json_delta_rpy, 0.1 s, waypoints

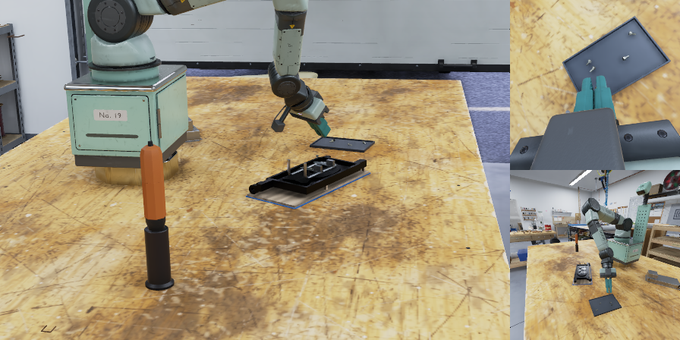R 414 273 48, 35 60 -72, 82 -57 -8, 6. Camera 637 -1728 570, -19 94 -30, 98 19 -2

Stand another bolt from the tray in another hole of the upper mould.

{"arm": {"position": {"x": 13.9, "y": -29.9, "z": 18.6}, "rotation": {"roll": -0.6, "pitch": 11.8, "yaw": -6.6}, "grip": 0.04}}
